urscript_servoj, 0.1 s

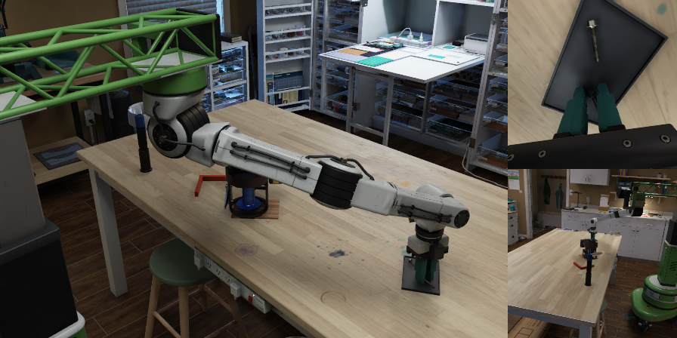R joints 71 79 -112 47 -86 66 -87, 764 -433 19, -1 -4 -100, 91 -42 1, 18. Torso joints 420. Base. Camera -337 -894 896, 64 63 -44, 69 -72 -2
servoj([1.2445, 1.3752, -1.9546, 0.8274, -1.5025, 1.1505, -1.5149])
rq_move(206)
set_torso([0.420])
set_base([0.000, 0.000, 0.0000])

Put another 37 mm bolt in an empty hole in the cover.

servoj([1.2351, 1.4043, -1.9910, 0.8776, -1.5518, 1.1320, -1.2043])
